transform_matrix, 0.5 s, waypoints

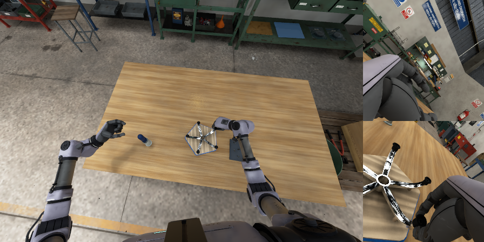R 449 -283 69, 10 3 -99, 55 83 8, 4, tips 15 33 124, 22 59 126, 5 44 65, -12 42 58, -28 39 53. L 432 260 314, -17 -98 10, -98 16 -10, 21, tips 15 -21 125, 23 -71 126, 5 -44 74, -11 -40 66, -27 -38 59. Base. Camera 215 -7 890, 36 -4 -93, -12 -99 0
right matrix: -0.828 0.552 0.100 0.449 0.557 0.830 0.027 -0.283 -0.068 0.078 -0.995 0.069; gripper: 0.004; thumb: 0.015 0.033 0.124; index: 0.022 0.059 0.126; middle: 0.005 0.044 0.065; ring: -0.012 0.042 0.058; little: -0.028 0.039 0.053
left matrix: -0.083 -0.982 -0.168 0.432 0.115 0.158 -0.981 0.260 0.990 -0.101 0.100 0.314; gripper: 0.021; thumb: 0.015 -0.021 0.125; index: 0.023 -0.071 0.126; middle: 0.005 -0.044 0.074; ring: -0.011 -0.040 0.066; little: -0.027 -0.038 0.059
base: 0.000 0.000 0.000

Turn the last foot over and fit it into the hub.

right matrix: -0.827 0.553 0.100 0.448 0.557 0.830 0.027 -0.285 -0.068 0.078 -0.995 0.067; gripper: 0.000; thumb: 0.016 0.039 0.123; index: 0.021 0.052 0.123; little: -0.027 0.040 0.053
left gripper: 0.022; index: 0.023 -0.072 0.126; little: -0.027 -0.038 0.058
